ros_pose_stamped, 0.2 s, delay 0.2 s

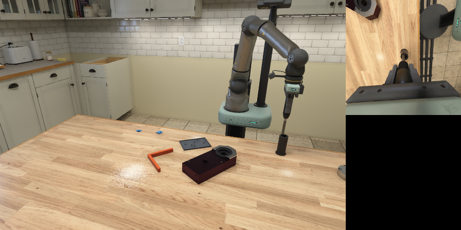R 447 246 233, -1 -1 -100, -100 0 1, 30. Base. Camera 1518 95 608, -87 -32 -38, -34 94 -2
pose: {position: {x: 0.4474, y: 0.2458, z: 0.2327}, orientation: {x: 0.705, y: -0.709, z: 0.001, w: 0.006}}
gripper: {position: 0.0304}
base: {forward: 0.0000, left: 0.0000, turn_left: 0.000}

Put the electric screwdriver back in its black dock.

pose: {position: {x: 0.4429, y: 0.2532, z: 0.1833}, orientation: {x: 0.705, y: -0.709, z: 0.000, w: 0.003}}
gripper: {position: 0.0000}
base: {forward: 0.0000, left: -0.0001, turn_left: 0.000}
